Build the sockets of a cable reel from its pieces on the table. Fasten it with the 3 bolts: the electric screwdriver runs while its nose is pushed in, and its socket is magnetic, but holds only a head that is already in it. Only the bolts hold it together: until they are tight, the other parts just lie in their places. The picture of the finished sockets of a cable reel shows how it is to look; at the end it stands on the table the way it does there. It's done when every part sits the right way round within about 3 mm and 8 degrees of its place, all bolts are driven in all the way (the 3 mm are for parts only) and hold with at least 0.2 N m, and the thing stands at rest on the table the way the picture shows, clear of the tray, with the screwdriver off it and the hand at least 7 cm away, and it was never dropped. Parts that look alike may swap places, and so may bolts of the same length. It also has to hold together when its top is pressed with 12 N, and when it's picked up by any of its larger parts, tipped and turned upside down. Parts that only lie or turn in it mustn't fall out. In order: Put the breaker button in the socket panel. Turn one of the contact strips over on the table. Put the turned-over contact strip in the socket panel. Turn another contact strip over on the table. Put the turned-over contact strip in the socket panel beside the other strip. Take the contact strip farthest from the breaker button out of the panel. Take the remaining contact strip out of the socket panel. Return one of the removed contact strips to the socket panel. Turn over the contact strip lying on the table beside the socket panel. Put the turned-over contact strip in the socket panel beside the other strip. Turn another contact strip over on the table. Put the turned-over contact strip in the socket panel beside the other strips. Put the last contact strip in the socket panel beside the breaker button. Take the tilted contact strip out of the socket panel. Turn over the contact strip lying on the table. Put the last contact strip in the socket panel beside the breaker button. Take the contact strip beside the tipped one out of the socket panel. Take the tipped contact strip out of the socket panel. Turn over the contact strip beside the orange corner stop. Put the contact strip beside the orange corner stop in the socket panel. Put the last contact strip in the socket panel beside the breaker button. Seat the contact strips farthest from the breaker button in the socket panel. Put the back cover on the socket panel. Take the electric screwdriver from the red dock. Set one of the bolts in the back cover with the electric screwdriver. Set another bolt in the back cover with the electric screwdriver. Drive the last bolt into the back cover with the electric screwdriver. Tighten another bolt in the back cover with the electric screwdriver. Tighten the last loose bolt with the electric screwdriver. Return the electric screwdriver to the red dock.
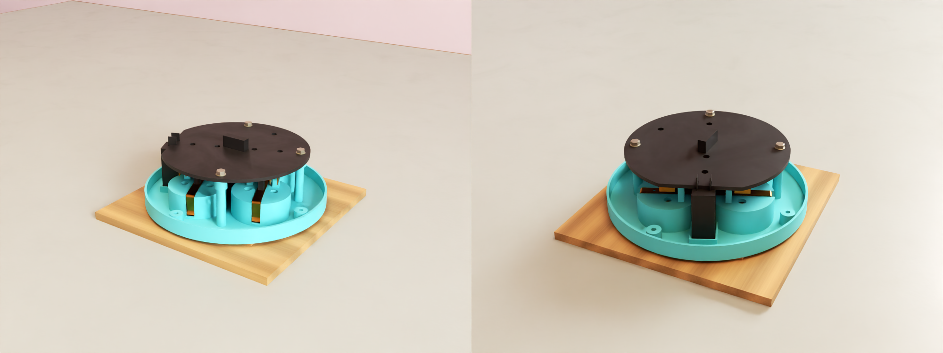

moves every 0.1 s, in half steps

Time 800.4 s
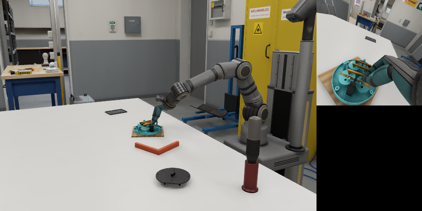C513 R490593581460591493471494595000t514533604i514547605m505537554e590531583

R502498499522488506500
R500498500499500498500
R500498504478510489500
R498500505466514486500t500505498
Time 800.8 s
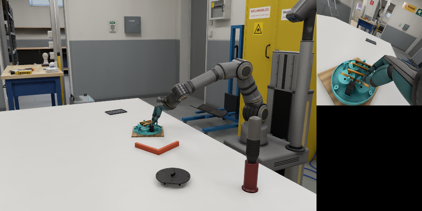C513 R490593581461592493470495595000t514533604i514547605m505537554e590531583

R497500503478508489500
R498500501501498497500
R501500497522488506500
R501500497535484512500
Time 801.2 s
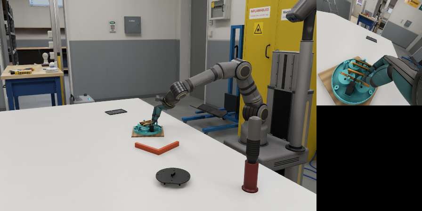C513 R490593581462592493469495595000t514533603i514547605m505537554e590531584

R501500497523488508500
R500500500499500498500
R499498503477510490500
R498500505465514488500
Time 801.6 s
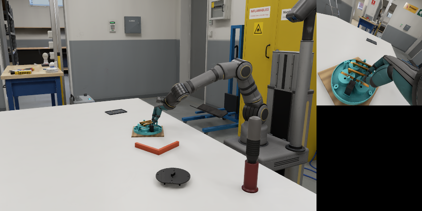C513 R490593581463593493469495595000t514533603i514547605m505537554e590531583

R500500504476508495500t500505499
R501502502500498504500
R501502497513492510500
hold
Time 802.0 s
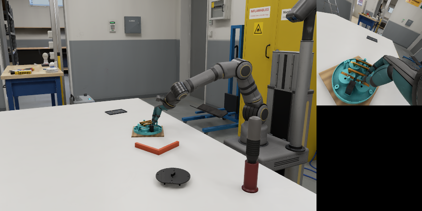C513 R490593581462592490469497595000t513533604i514547605m505537554e590531584

R500500500
hold
R500498500502500499500
hold
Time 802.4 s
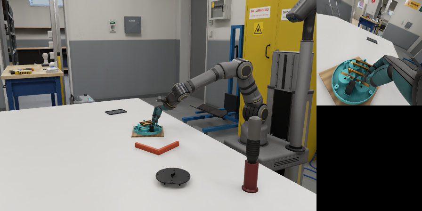C513 R490593581461592492468495595000t513533604i514547605m505537554e591530584

hold
hold
hold
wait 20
R498498501502502495500
